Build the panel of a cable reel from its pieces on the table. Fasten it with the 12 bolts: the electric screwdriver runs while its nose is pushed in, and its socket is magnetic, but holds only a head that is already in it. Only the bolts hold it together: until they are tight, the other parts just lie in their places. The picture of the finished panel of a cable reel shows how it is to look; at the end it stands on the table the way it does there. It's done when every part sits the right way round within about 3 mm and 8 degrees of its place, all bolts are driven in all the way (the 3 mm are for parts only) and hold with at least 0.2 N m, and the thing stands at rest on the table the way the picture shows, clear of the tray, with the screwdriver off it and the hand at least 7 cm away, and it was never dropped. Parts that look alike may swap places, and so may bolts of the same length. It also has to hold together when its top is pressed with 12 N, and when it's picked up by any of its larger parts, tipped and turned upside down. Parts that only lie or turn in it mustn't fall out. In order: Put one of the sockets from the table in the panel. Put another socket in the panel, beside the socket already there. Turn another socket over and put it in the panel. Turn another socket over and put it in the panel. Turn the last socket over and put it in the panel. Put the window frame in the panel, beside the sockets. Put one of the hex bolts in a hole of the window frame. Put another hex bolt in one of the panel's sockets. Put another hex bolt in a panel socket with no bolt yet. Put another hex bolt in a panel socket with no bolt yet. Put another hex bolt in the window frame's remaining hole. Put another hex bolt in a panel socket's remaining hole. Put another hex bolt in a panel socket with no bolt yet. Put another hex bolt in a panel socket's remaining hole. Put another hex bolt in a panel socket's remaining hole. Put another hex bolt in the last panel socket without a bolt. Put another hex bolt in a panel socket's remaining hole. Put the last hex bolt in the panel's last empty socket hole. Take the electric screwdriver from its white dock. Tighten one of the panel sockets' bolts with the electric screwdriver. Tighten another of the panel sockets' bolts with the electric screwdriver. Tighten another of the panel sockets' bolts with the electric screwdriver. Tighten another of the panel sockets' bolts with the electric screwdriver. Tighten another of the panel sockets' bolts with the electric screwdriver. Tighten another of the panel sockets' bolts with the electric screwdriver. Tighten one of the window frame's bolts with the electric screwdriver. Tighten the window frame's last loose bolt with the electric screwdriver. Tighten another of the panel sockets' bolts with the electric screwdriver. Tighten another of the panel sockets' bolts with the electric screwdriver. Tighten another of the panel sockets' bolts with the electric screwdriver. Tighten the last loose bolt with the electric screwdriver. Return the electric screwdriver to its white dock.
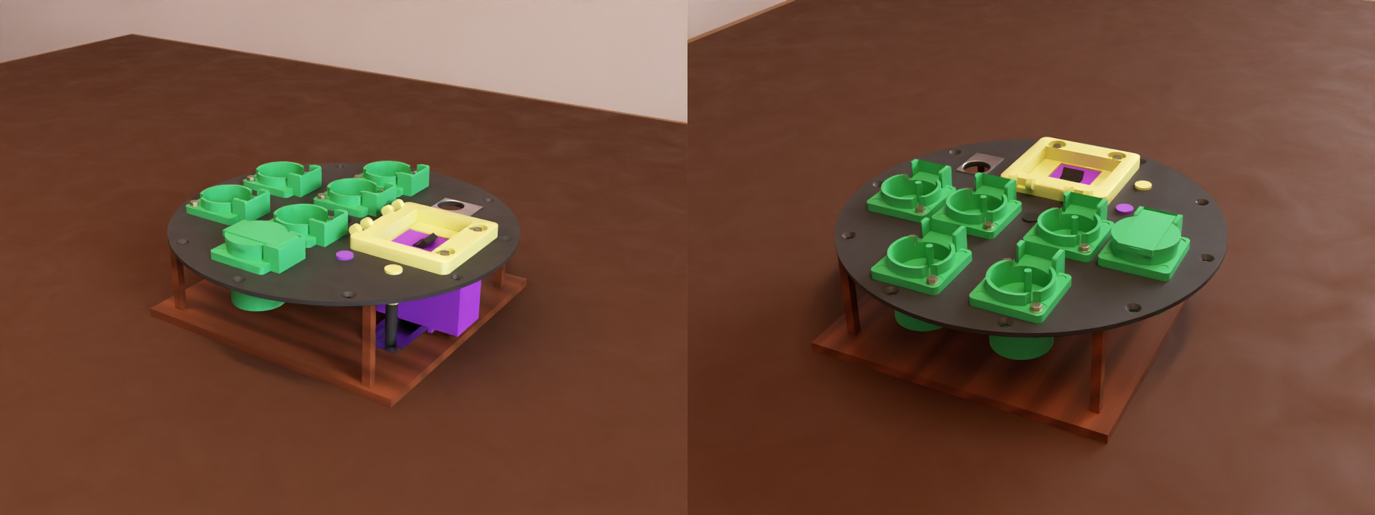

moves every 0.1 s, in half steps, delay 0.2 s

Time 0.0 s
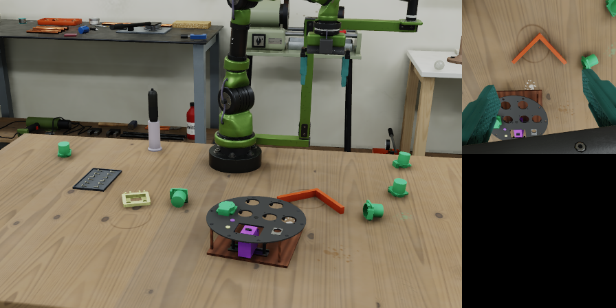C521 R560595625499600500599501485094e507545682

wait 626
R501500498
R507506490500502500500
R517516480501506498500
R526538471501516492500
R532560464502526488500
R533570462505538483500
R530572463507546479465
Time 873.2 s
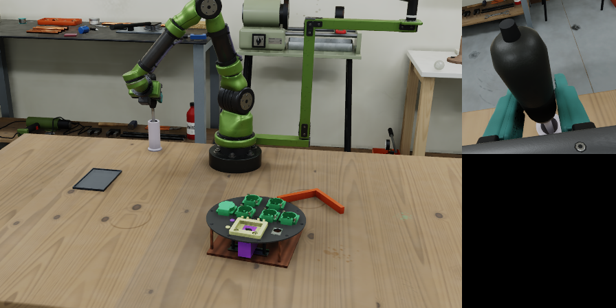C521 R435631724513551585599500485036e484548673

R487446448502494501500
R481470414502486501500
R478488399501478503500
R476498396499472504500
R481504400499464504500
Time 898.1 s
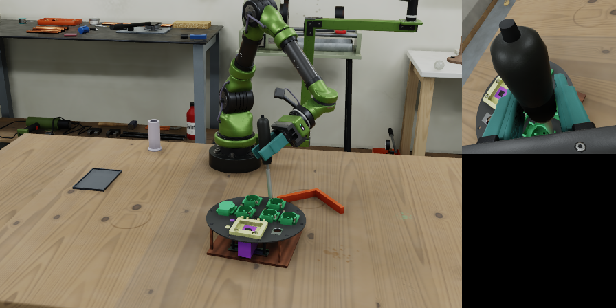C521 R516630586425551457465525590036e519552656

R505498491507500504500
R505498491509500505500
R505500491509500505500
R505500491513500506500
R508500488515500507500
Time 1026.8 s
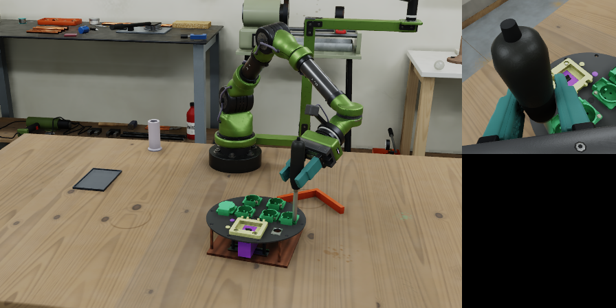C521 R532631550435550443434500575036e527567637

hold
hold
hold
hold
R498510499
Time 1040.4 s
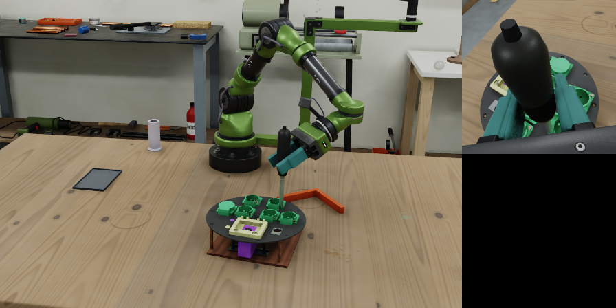C521 R525631570419550469464499593036e529564642

hold
hold
R499510502
hold
R498510499
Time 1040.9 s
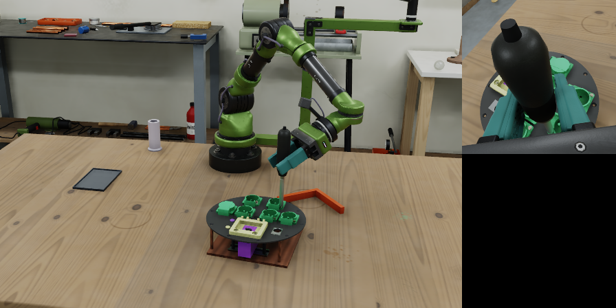C521 R525631571419550469464500593036e529564642

hold
hold
hold
hold
hold
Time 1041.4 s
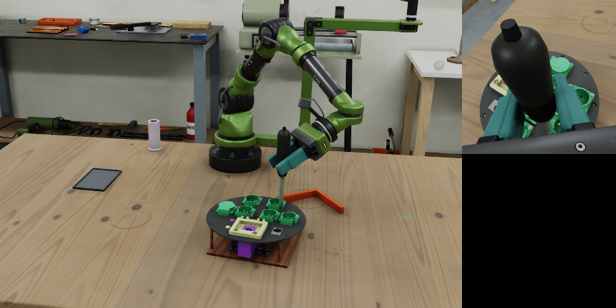C521 R525631570419550469464500593036e529564642

hold
R498510499
hold
R500510500
hold
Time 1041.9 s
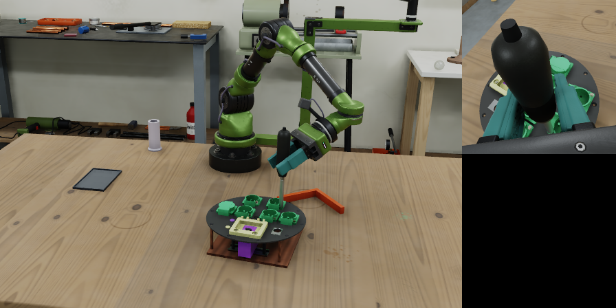C521 R525632570420550469464499593036e529564641

hold
hold
hold
hold
hold
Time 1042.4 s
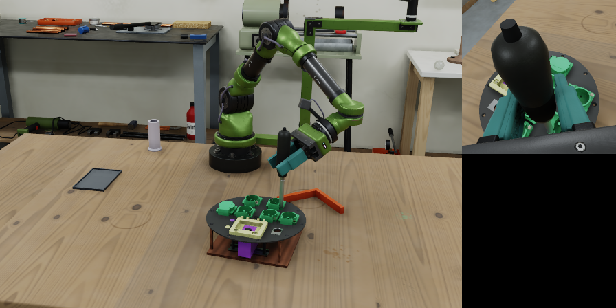C521 R525632570419550469464499593036e529564641

hold
hold
hold
hold
hold
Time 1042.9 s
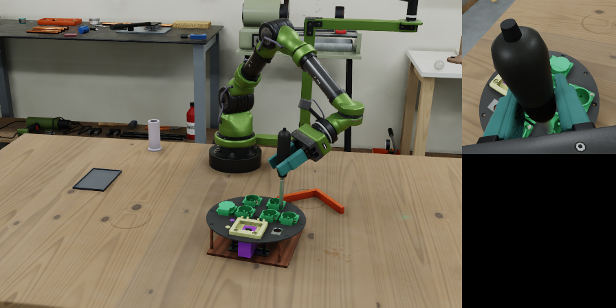C521 R525632570420550468463499593036e529564641

hold
hold
hold
hold
hold
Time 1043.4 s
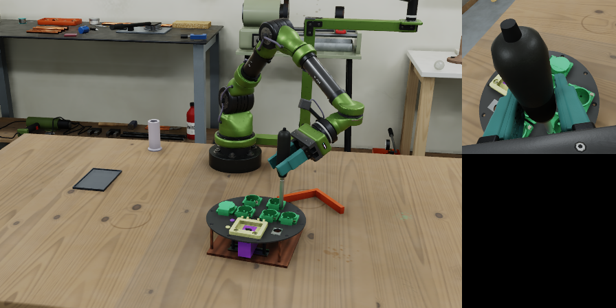C521 R525632570419550469464499593036e529564641

R501504498500500500500
R504500495503500505500
R512500489511500512500
R516500484517500518500
R519502481519500521500
R519504479520500523500
R519506479520500523500
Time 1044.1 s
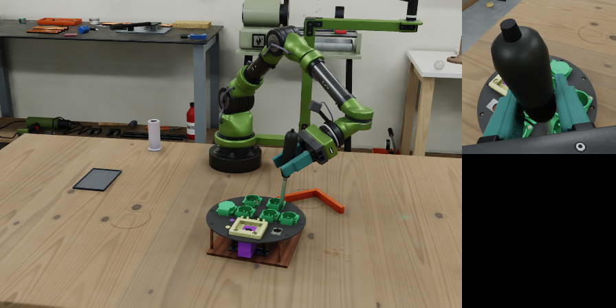C521 R528631568414544474465487593036e534569639

R519506481519498521500
R516504484515498517500
R514504488512498514500
R509502490509500511500
R506500494505500506500
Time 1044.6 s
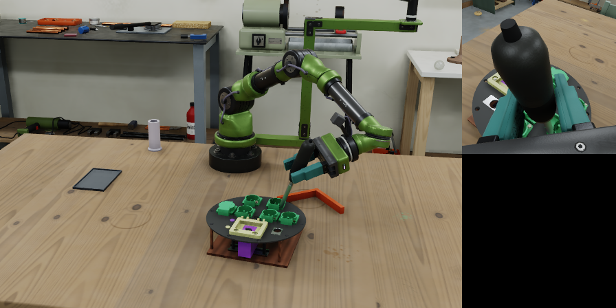C521 R533632563407532480469465589036e545583634

R503496497
R500492500
hold
hold
hold
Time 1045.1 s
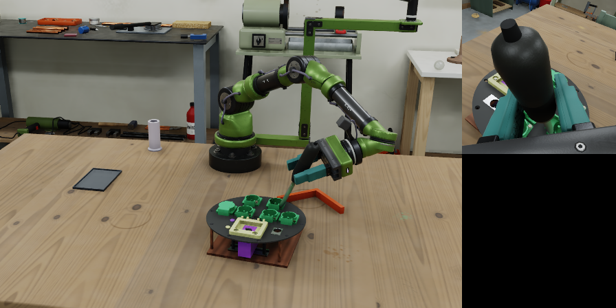C521 R534631562406529481470461587036e547587633

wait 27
R500498500
R500492500
R487486507499500497500
R460478521490500491500
R435478528485500487500e435414521
R432484531485500483500
R439492527488500486500
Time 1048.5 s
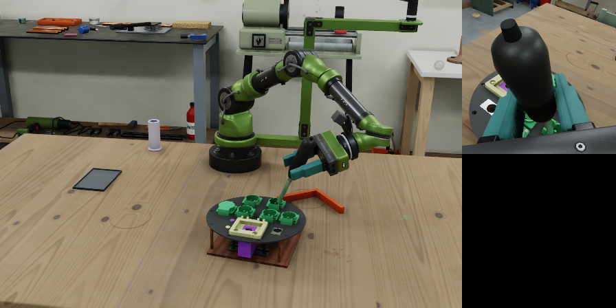C521 R530629564407531480469465588036e544580635

R456504520491500489500
R473512512494502494500
R490510505
R497506501
R500504500
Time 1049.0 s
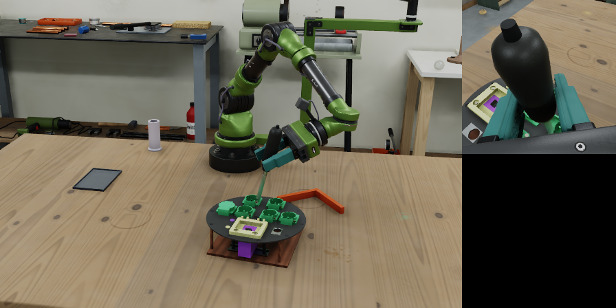C521 R516628570411539476466478591036e530566640

R497504501
hold
R497500503501500498500
R494498506497500497500
R493498508495500494500
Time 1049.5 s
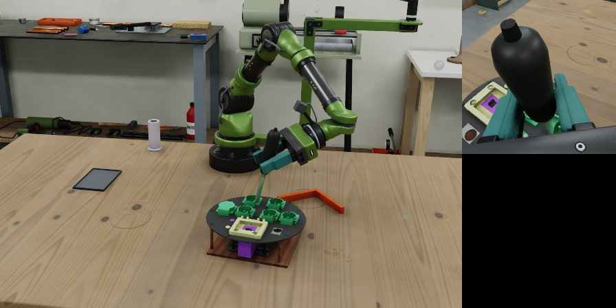C521 R515629570411539476466478592036e530566640

R493498508494500494500
R494500506492500493500
R494500506490500491500
R491498508489500488500
R488498511487500488500
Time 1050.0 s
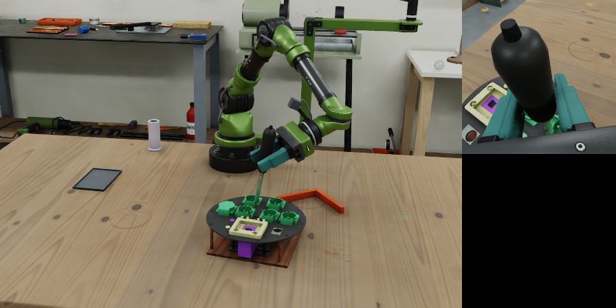C521 R514629572413543474465485592036e527563642

R488500511489500488500
R491502510491500489500
R491500508494502492500
R496500505497500497500
hold
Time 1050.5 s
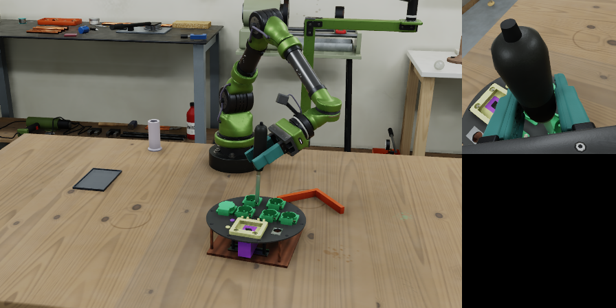C521 R511630575419549469464498593036e522558646

hold
hold
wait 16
R500502500
R500506500
R500508500
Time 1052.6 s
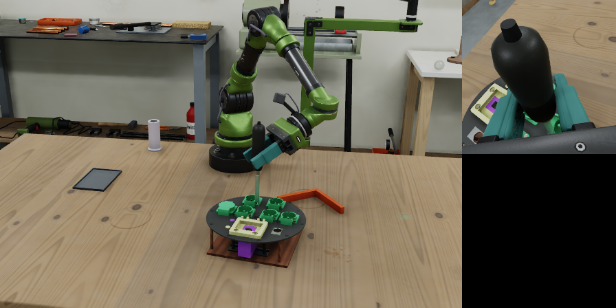C521 R510630575419550469464500593036e521557647

R500510500
R500512500
R500512500
hold
hold
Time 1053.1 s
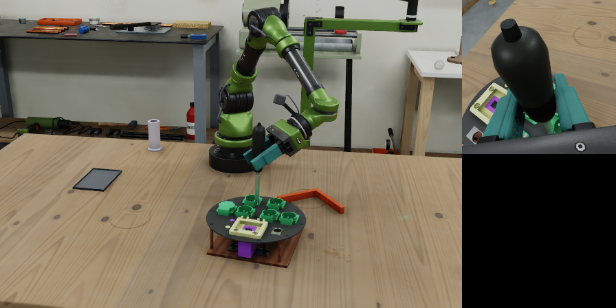C521 R510631575419550469464500593036e521558647

hold
R500510500
hold
hold
hold
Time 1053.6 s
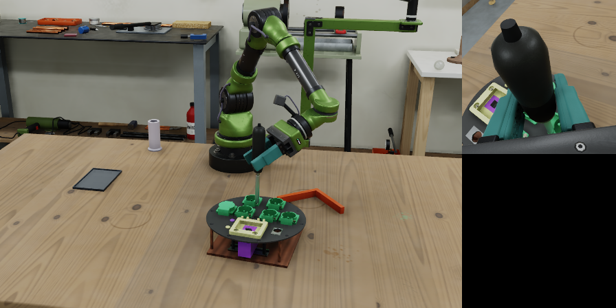C521 R510631575419550469464500593036e521558647

hold
hold
hold
R499510502
hold
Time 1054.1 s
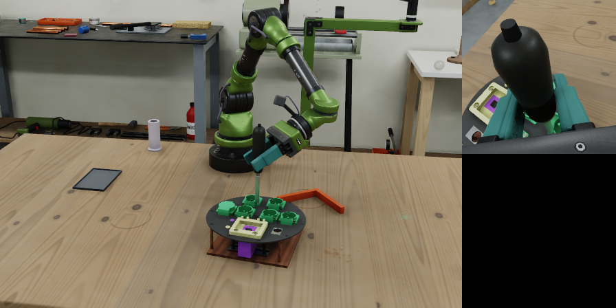C521 R510631575419550469464500593036e521558646

hold
hold
R497510501
hold
hold
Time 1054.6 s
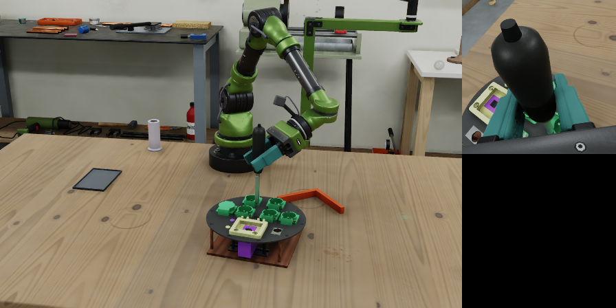C521 R510631575419550468464500593036e521558646

R500510500
hold
hold
hold
hold
